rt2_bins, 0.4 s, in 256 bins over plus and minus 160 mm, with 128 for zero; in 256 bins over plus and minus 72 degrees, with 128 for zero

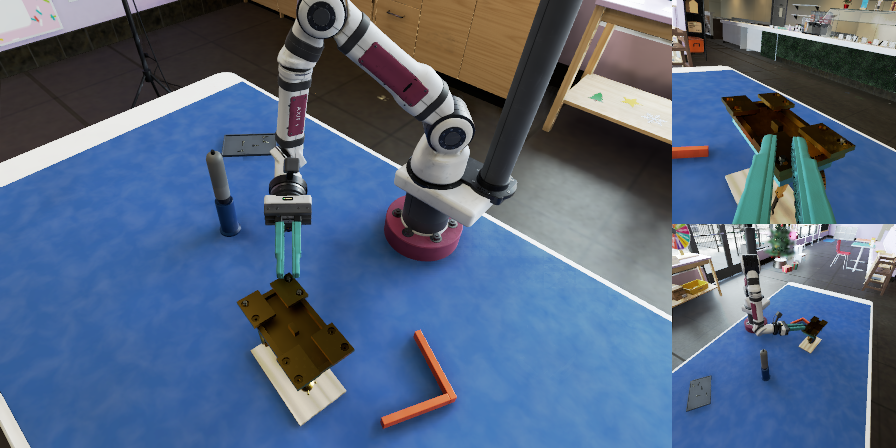R 366 -36 173, 67 72 -16, 73 -68 3, 13. Camera 628 296 724, -51 -46 -73, -68 73 2

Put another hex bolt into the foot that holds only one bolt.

0 114 102 132 127 138 120 214
